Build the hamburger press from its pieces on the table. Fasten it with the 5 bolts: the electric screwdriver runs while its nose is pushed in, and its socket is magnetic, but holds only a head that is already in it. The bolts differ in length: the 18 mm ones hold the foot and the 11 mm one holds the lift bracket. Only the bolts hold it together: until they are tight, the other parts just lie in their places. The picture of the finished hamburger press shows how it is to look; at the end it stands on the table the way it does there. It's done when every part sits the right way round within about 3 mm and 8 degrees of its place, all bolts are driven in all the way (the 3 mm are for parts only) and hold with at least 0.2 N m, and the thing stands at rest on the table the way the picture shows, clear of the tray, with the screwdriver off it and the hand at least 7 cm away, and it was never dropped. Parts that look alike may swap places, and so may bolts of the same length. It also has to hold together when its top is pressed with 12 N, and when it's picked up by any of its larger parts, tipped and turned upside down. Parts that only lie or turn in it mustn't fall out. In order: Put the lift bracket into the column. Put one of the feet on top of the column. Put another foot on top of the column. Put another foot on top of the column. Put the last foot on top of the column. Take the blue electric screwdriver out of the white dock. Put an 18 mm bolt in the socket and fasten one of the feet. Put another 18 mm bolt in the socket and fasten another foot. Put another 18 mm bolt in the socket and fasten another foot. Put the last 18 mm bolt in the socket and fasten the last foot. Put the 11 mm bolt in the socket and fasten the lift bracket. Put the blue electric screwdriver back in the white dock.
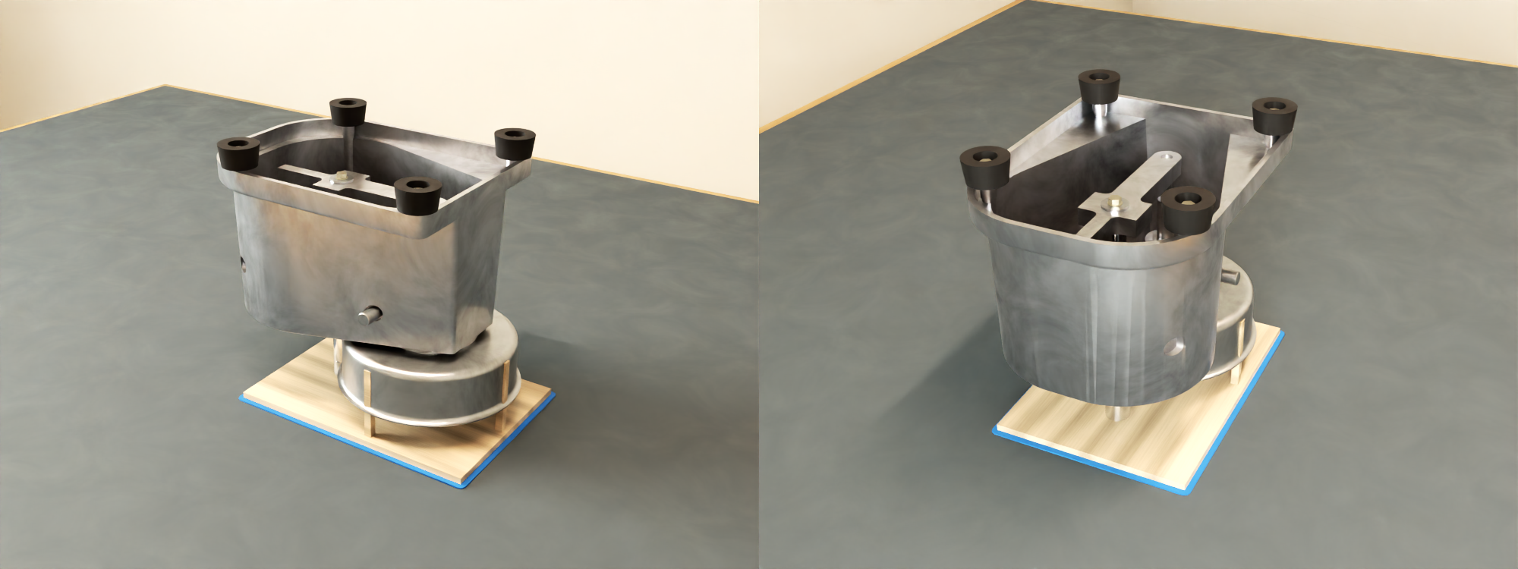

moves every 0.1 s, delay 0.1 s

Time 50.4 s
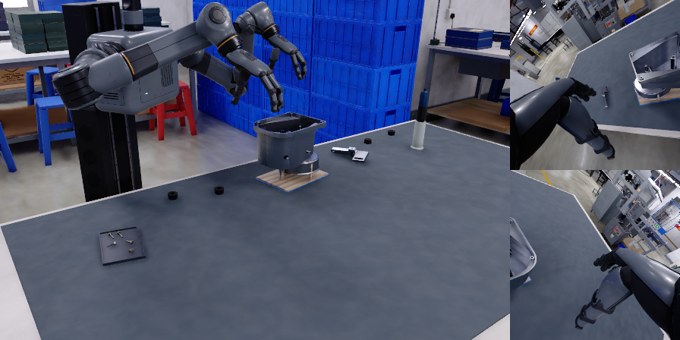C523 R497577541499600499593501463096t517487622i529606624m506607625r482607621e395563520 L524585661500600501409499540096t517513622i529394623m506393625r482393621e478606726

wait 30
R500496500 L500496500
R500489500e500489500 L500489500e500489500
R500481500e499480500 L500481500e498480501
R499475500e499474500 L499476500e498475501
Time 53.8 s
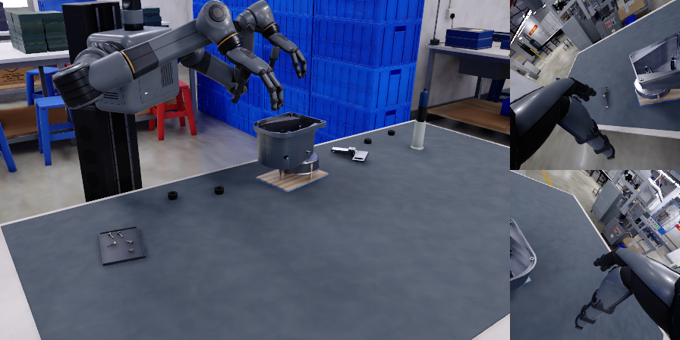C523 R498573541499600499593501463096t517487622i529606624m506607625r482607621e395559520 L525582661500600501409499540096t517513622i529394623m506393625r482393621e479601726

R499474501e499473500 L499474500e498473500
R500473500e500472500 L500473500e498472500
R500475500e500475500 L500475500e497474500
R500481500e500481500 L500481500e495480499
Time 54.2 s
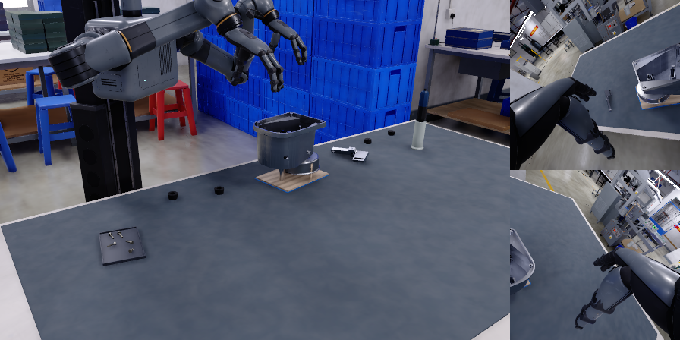C523 R497562541499600499593501463096t517487622i529606624m506607625r482607621e395547520 L524570661500600501409499540096t517513622i529394623m506393625r482393621e480590727

R500489500 L500488500e495488499
R500496500
hold
hold
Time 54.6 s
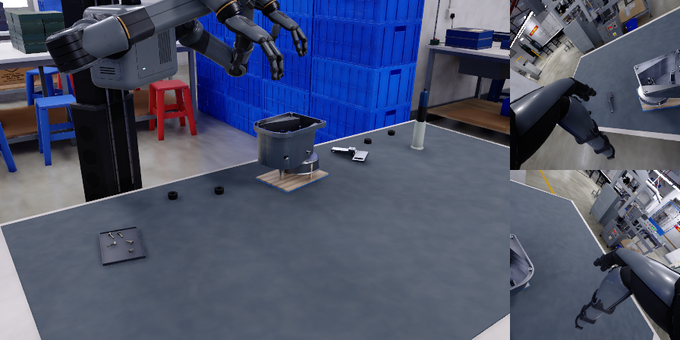C523 R497558541499600499593501463096t517487622i529606623m506607625r482607621e395543520 L524566661500600501409499540096t517513622i529394623m506393625r482393621e478587726

hold
hold
hold
hold
hold
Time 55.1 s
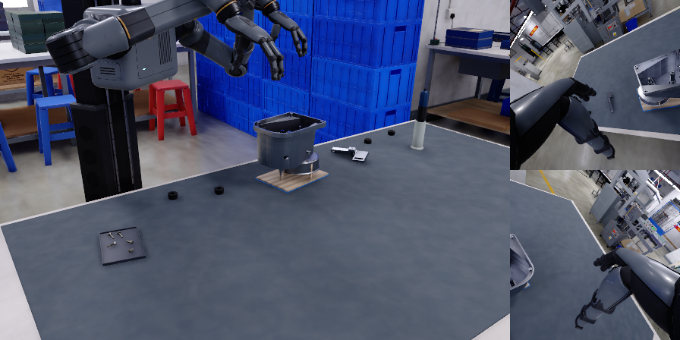C523 R497557541499600499593501463096t517487622i529606623m506607625r482607621e395543520 L524566661500600501409499540096t517513622i529394623m506393625r482393621e478587726

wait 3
B499500502
R503500503500499500500 L499500504500499500500 B496500511
R509500510500498500500 L498500512500498500500 B491500525
R515499520500496500500 L497500523500496500500e489500515 B486499540
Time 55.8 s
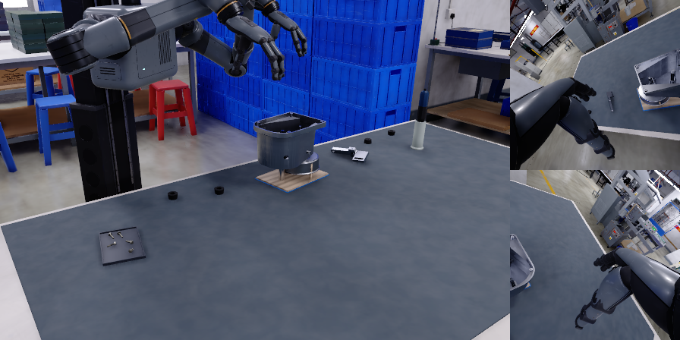C523 R500558544499600500594501466096t517487622i529606623m506607625r482607621e400544521 L523566665499600502407499538096t517513622i529394623m506393625r482393621e473587731

R518498527499494500500 L495499530500494500500e485499520 B482499552
R517498528499494500500 L493499530499494500500e484500518 B478499561
R513498524500495499500 L493500523500495500500 B475498566
R509499517500497499500 L493499515500496500500e489500509 B474498571
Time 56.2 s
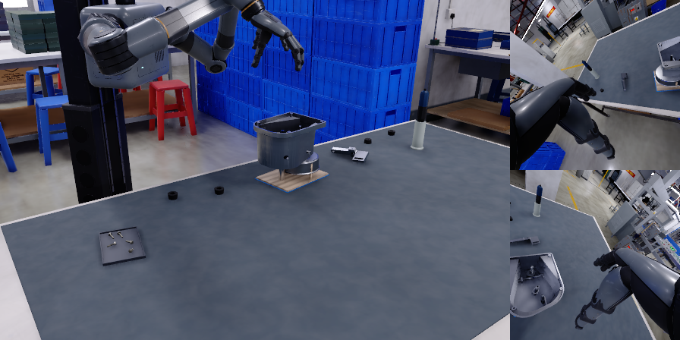C523 R514558579498600499599502490096t517487622i529606623m506607625r482607621e424546533 L508566701499600501401499514096t517513622i529394623m506393625r482393621e441587754

R505499511500498500500 L493498510 B474498571
R502500505 L496499505 B474498569
R500501500 L500500500 B475498565
R498500494 L503500495 B478499558
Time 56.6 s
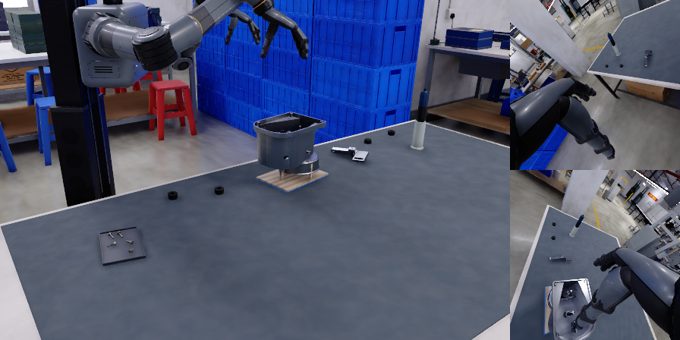C523 R517557617499600499599502515096t517487622i529606623m506607625r482607621e440546550 L480566733499600500401499489096t517513622i529394623m506393625r482393621e404587768

R497500485500502499500 L507500489501502500500 B482499548
R497501478501504500500 L511500484501504500500e514499496 B486499537
R497501474501505500500 L515500481500504500500e519501493 B491500524
R497501471500505500500 L518500479500505500500e521500493 B497500510
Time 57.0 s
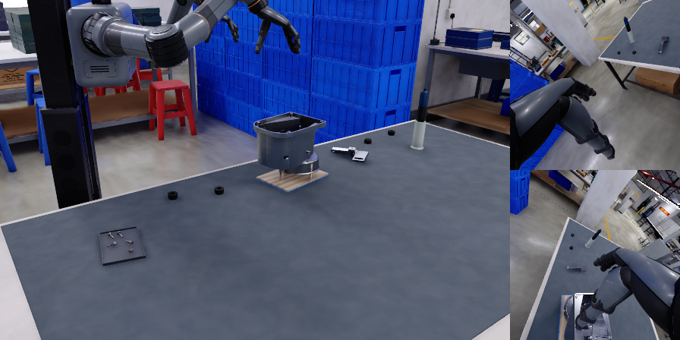C523 R512557630499600499597501525096t517487622i529606623m506607625r482607621e441546553 L464566743499600501402499479096t517513622i529394623m506393625r482393621e389587770

R497500470500505500500 L518500480500506500500 B506500504
R498501479500504501500 L513500486e513499495 B518500508
R502501495500501501500 L505501496 B532500517
R506502510499498501500 L500503507500499501500 B544501524
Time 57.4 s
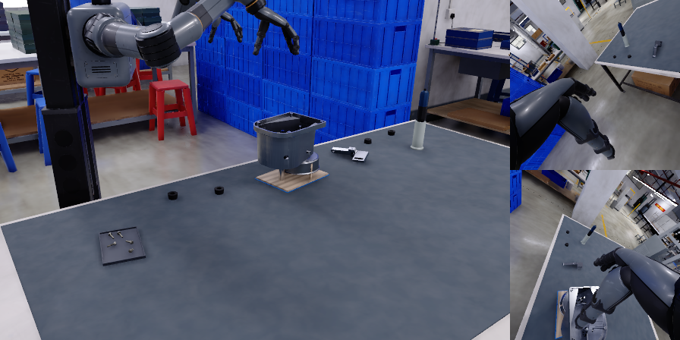C523 R515557623500600499598500520096t517487622i529606623m506607625r482607621e445544551 L472565738500600501401500483096t517513622i529394623m506393625r482393621e400586770

R508503517499498501500 L498504513500498501500 B553501528
R505502515500498500500 L496502511499498500500 B558502529
R502500507 L496500505e494499502 B559502529
R499499501 L497499500500499500500 B557502527
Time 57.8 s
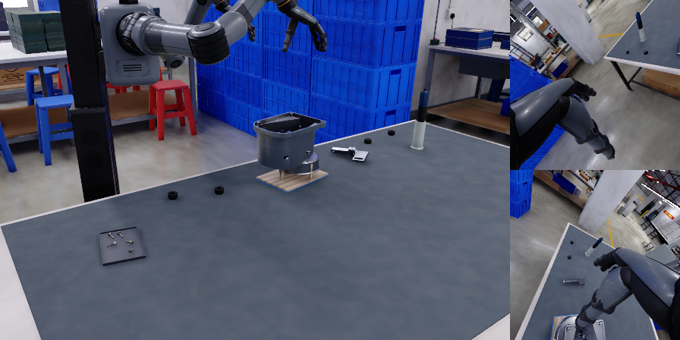C523 R542558647500600499595501532096t517487622i529606623m506607625r482607621e481545567 L486566756499600500404499472096t517513622i529394623m506393625r482393621e410587778

R498499497 L499499498501500500500 B552501523
R498500495500501500500 L503499496 B544501519
R498499492 L504499495500501500500 B533501515
R497498489500502500500 L503499494500502500500e508502497 B519500509
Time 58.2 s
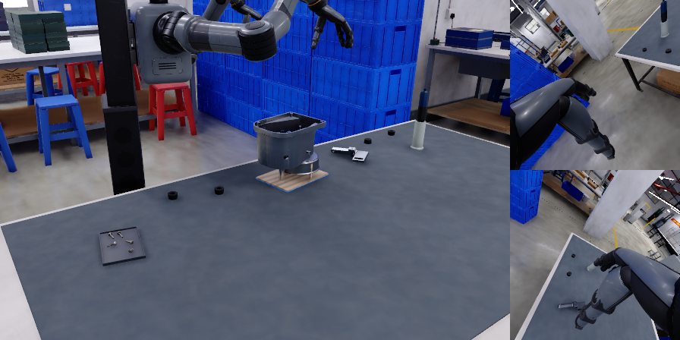C523 R564558663499600499593501538096t517487622i529606623m506607625r482607621e505545577 L501566768498600501406499466096t517513622i529394623m506393625r482393621e423586785

R495497486500503500500 L503498491500503499500 B506500500
R493496481500503499500 L506497488500503499500 B500500491
R495497477500503499500 L509497486500504500500 B501500482
R499501477500504500500 L514500486500504500500 B503500472
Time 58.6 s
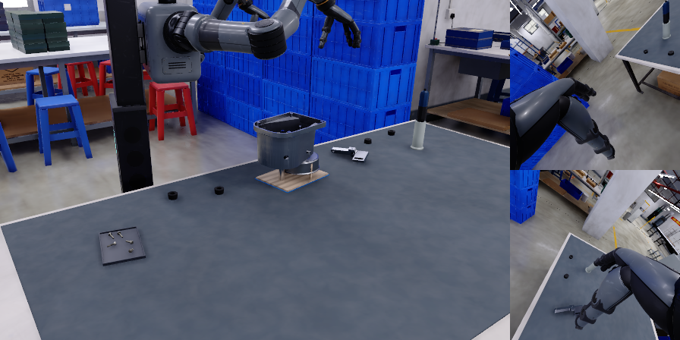C523 R565557657500600499594501534096t517487622i529606623m506607625r482607621e501544571 L507566765499600501404499470096t517513622i529394623m506393625r482393621e431586784

R502503478500505501500 L518502486500504500500 B504500463
R499502478500504501500 L516501486500504500500 B505500454
R495499478500504500500 L511499485500504500500e513499494 B506500447
R493498480500504499500 L507498485500504499500 B506500440
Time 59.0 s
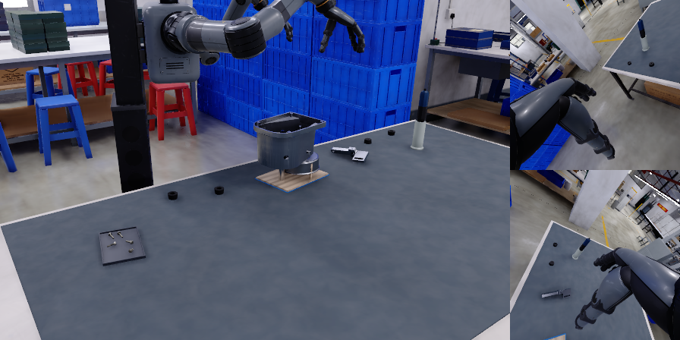C523 R563558629499600499599501515096t517487622i529606623m506607625r482607621e481540555 L526566746499600501401499489096t517513622i529394623m506393625r482393621e455584779

R494499483500503500500 L507499486500503499500 B507500434
R495500486500503500500 L507500488500503500500 B508500429
R496500488500502500500 L506501490 B509500425
R494500490500502501500 L504500491500502500500 B509499422
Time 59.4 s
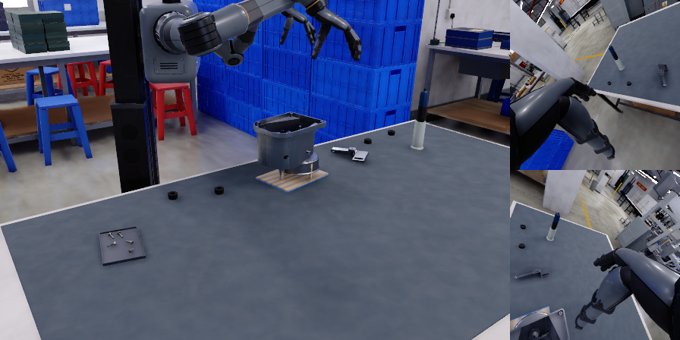C523 R552557593499600499599501490096t517487622i529606623m506607625r482607621e452536542 L545566715499600501401499514096t517513622i529394623m506393625r482393621e484583766

R494500492500502500500 L502499492500502500500 B509499420
R495499494 L500499493 B509499420
R496500497e494492501 L499499497500501499500 B509499420
R499500500 B508499422
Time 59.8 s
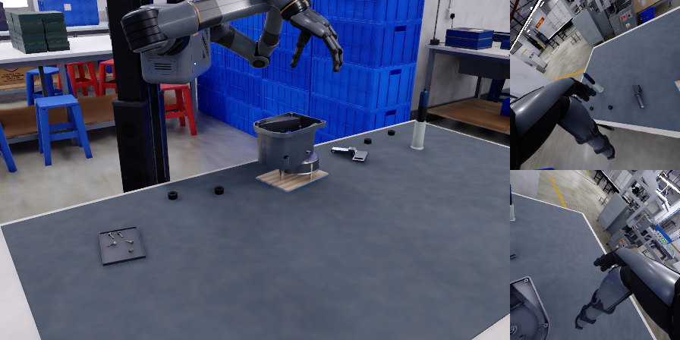C523 R531557559499600499593501464096t517487622i529606623m506607625r482607621e420533537 L557566678499600502408499539096t517513622i529394623m506393625r482393621e510583744

R502499502 L500500503 B508499426
R505499504500499500500 L499500506500499500500e499504500 B508499431
R508500506500498500500e510506498 L500500509500498500500 B507499437
R510500507500498500500 L501500510500497500500 B506500443
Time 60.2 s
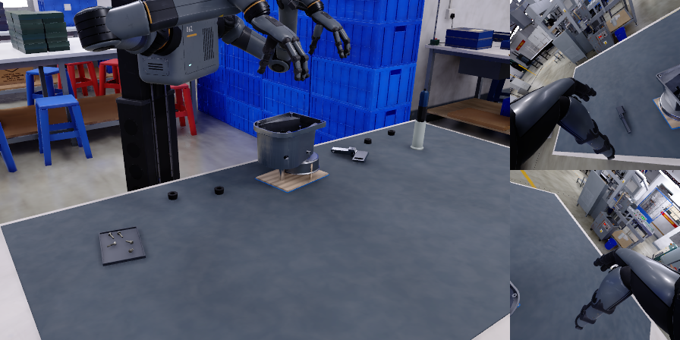C523 R508558537499600500584501445096t517487622i529606623m506607625r482607621e398535538 L559566648500600502419499559096t517513622i529394623m506393625r482393621e527584722

R511499509500498500500 L502500513500497500500 B506500451
R513499510500497500500 L502500516500497500500 B505500459
R516500510500496500500 L503500517500497500500 B504500468
R518500510500496500500 L503500518500496500500 B503500477
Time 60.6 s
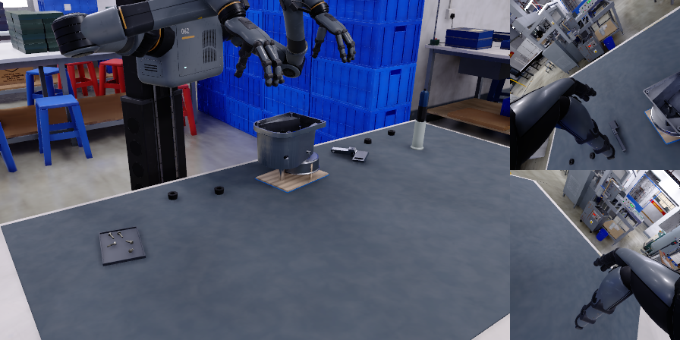C523 R497557527499600500578501437096t517487622i529606623m506607625r482607621e390539538 L558566633500600502425499566096t517513622i529394623m506393625r482393621e534585711

R519500510500496500500 L504500519500496500500 B501500487
R520499511499496500500 L504500520500496500500
R518499512499496500500 L503500519500496500500
R513500509500497500500 L503500514500497501500
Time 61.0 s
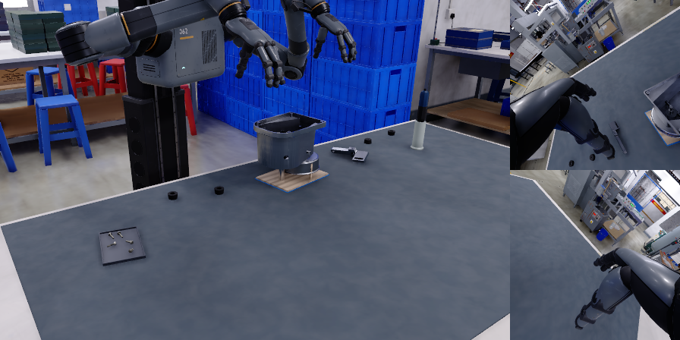C523 R501557529499600500579501439096t517487622i529606623m506607625r482607621e397543536 L560566636500600501423499564096t517513622i529394623m506393625r482393621e533587713

R508500504 L502500507e498498506
R504500501 L500500502500499500500
hold
R499500500
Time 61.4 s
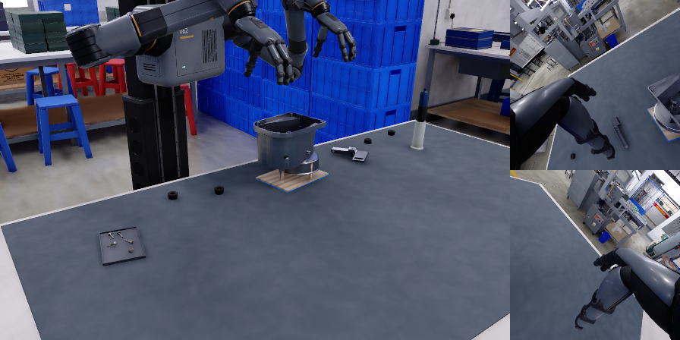C523 R504557531498600500581501441096t517487622i529606623m506607625r482607621e399543536 L560566639500600501422499562096t517513622i529394623m506393625r482393621e533587715

hold
hold
hold
hold
hold
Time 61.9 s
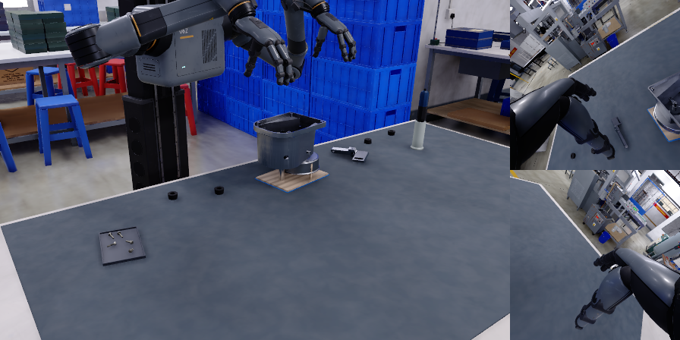C523 R504557531499600500581501441096t517487622i529606623m506607625r482607621e399543536 L560566639500600501422499562096t517513622i529394623m506393625r482393621e533587715

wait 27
Lr501513502
Lr504545493
Lr505560469
Lr503548451
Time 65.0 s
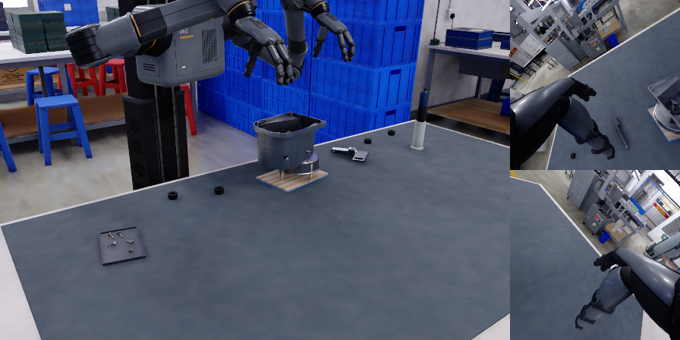C523 R504557531499600500581501441096t517487622i529606623m506607625r482607621e399543536 L560566639500600501422499562096t517513622i529394623m506393625r486438613e533587715

Lr501522455
hold
hold
Lr500500497
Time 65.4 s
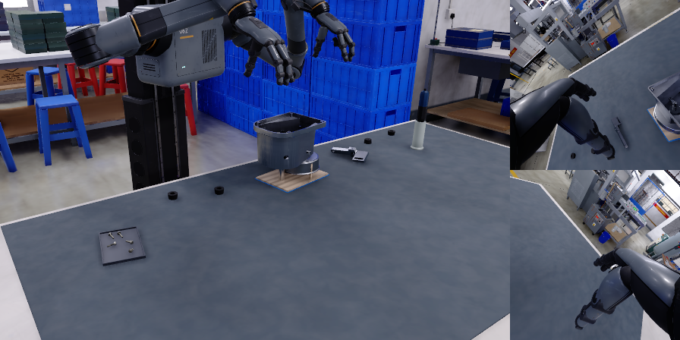C523 R504557531499600500581501441096t517487622i529606623m506607625r482607621e399543536 L560566639500600501422499562096t517513622i529394623m506393625r487460568e533587715

hold
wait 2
L500505501500501500500t500495501i500504501m500505500
L502517502501504500500t500490502i499510501m500511500e493500519
L502526502503508499500t500486502i499511501m500512500e491495532
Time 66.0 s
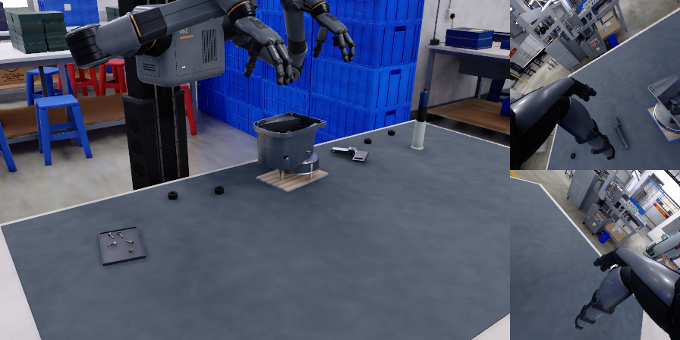C523 R504557531499600500581501441096t517487622i529606623m506607625r482607621e399543536 L560568640500600501423499563096t517511622i529397624m506396625r487460567e531587718

L502529501505512499500t500488501i499512500m500512500e491491532
L502529500506515499500i499511500m500512500
L501529500507517499500i499511500m500512500
L500528500507518499500t500497498i499511500m500512500
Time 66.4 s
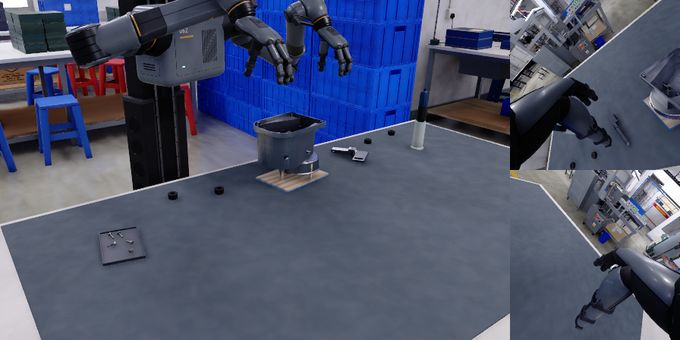C523 R504557531499600500581501441096t517487622i529606623m506607625r482607621e399543536 L561581640502600510437494577068t517496625i527413625m506412625r487460567e527585728

L501528499507518499500t500492499i499511500m500512500
L501528499506517499500t500489500i499512500m500512500
L500527500506517498500t500488500i499512500m500512500
L500528500507518498500t500489500i499506500m500505500
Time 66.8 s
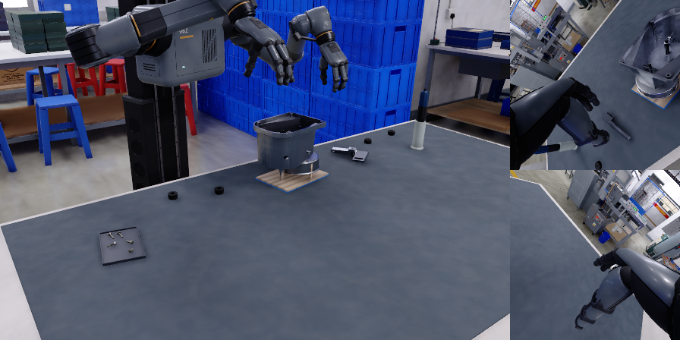C523 R504557531499600500581501441096t517487622i529606623m506607625r482607621e399543536 L561594640508598519459486590045t517488624i526427625m506427625r487460567e525586732

L500528499507518499500t500490500i500504500m500504500
L501528499507517499500t500497500m500501500
L501527500507517499500t500493499i499506499m500506499r500500499
L501527501506517499500t501481495i499511497m500511496r500500497
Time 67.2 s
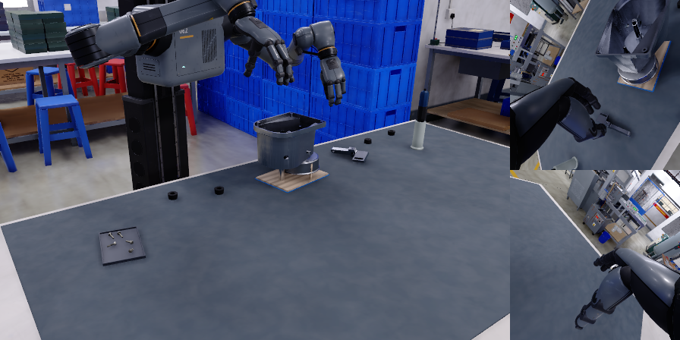C523 R504557531499600500581501441096t517487622i529606623m506607625r482607621e399543536 L561605641515595525482478596030t517478624i525432625m506432625r487460567e525585733

L501527501506517499500t502474492i499514496m500513495
L501527501507518499500t500502501i500495501m500496501r500500501
L502526502507518498500t499511504
L503526502507517498500
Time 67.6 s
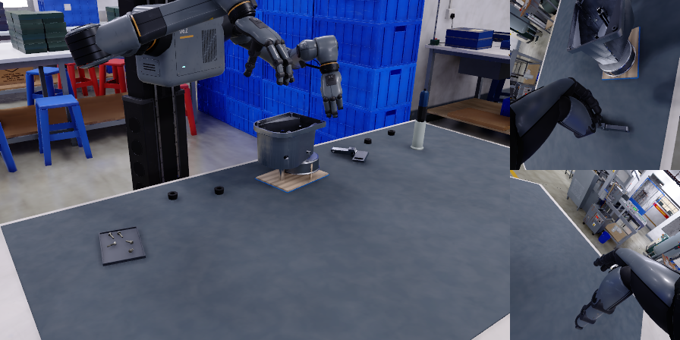C523 R504557531499600500581501441096t517487622i529606623m506607625r482607621e399543536 L561619642526592530510466594009t518464621i525439623m506439623r487460565e526584733

L504526502506517499500
L505526503506517499500
L505526505507517499500
L506527506507517499500
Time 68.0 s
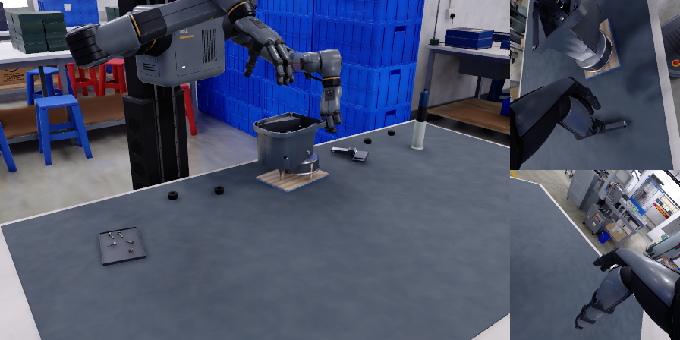C523 R504557531499600500581501441096t517487622i529606623m506607625r482607621e399543536 L563631644536588531533457584024t517473624i525433625m506434624r487460567e527583731

L509528507506516499500
L510526507505513499500
L509522507502507499500
L506515505
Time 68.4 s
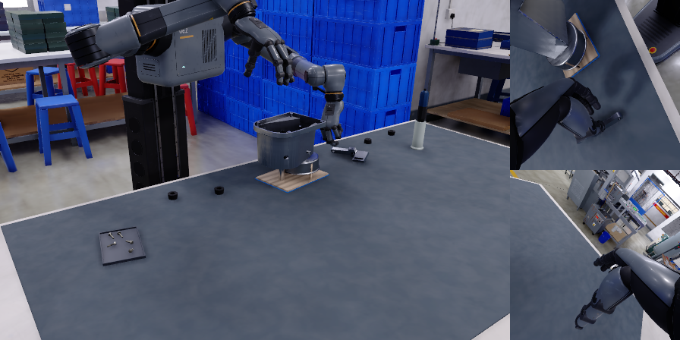C523 R504557531499600500581501441096t517487622i529606623m506607625r482607621e399543536 L567642647544585530549449571024t517473624i525433625m506433624r487460567e528584729

L502507502500500500500
L500501501
hold
hold
hold
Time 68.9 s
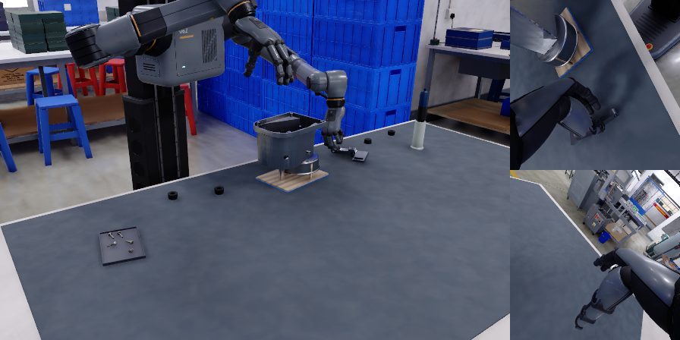C523 R504557531499600500581501441096t517487622i529606623m506607625r482607621e399543536 L568645648544585530550449570024t517473624i525433625m506433624r487460567e528584730

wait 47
L501501500
L503506502
L506512505500501500500
L507515506
L506514505
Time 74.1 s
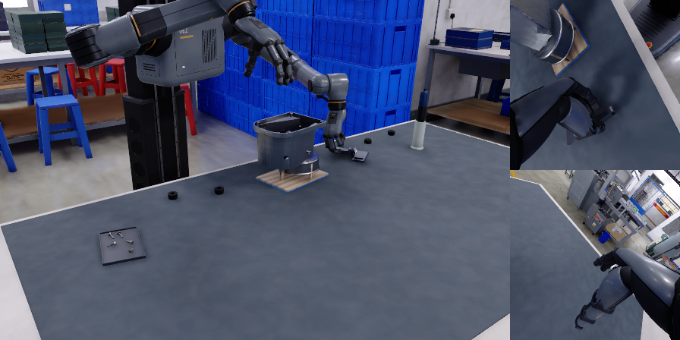C523 R504557531499600500581501441096t517487622i529606623m506607625r482607621e399543536 L570650650544585530550449570024t517473624i525433625m506433624r487460567e527585729

L504508503499500499500
L501502501
hold
Lt500496500i500502500m500502500
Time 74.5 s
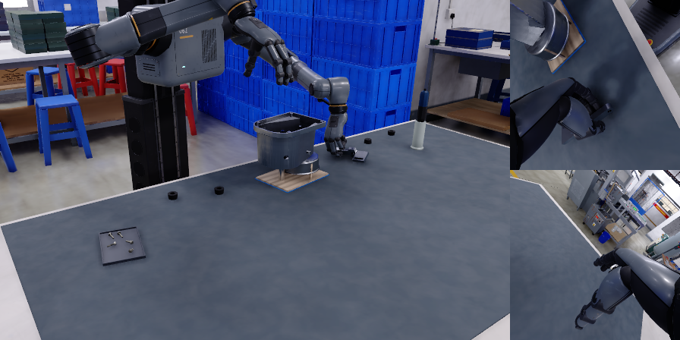C523 R504557531499600500581501441096t517487622i529606623m506607625r482607621e399543536 L571652650545585529550449570023t517473624i525434624m506433624r487460567e527585730

Lt500494500i500504500m500504500
Lt500494500i500504500m500505500
Lt500495500i500505500m500505500
Lt500495500i500505500m500505500
Lt500495500i500505500m500505500
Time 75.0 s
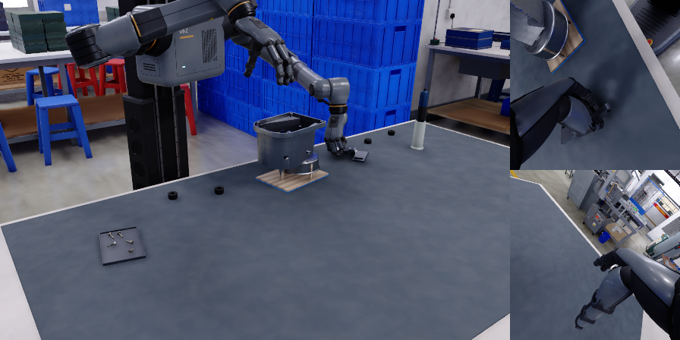C523 R504557531499600500581501441096t517487622i529606623m506607625r482607621e399543536 L571652651545584529550449570011t517466624i525439625m506439625r487460567e527585730

Lt500500499i500505500m500499500
Lt501486495i500506498m500506497r500500499
Lt504471487i499513494m500513493r500500497
Lt506459478i499519491m500519490
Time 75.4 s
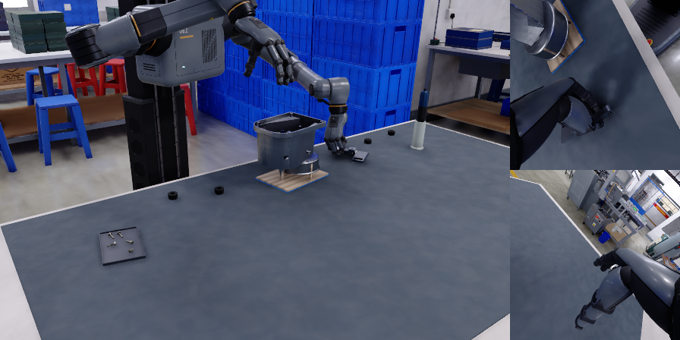C523 R504557531499600500581501441096t517487622i529606623m506607625r482607621e399543536 L571652651545584529550449570008t517466624i524442625m506440624r487460566e527585730

L500500500t506461479r500500497
Li498520491m500519490r500500497
Lr500500497
Lr500500497
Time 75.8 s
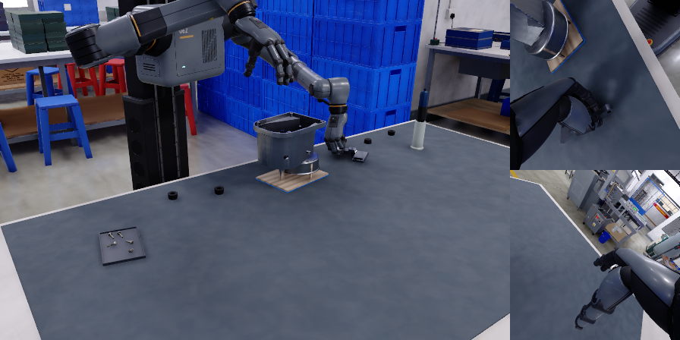C523 R504557531499600500581501441096t517487622i529606623m506607625r482607621e399543536 L571652651545584529550449570005t516463623i525442624m506441624r487460562e527585730

Lr500500497
hold
Lr500499498
hold
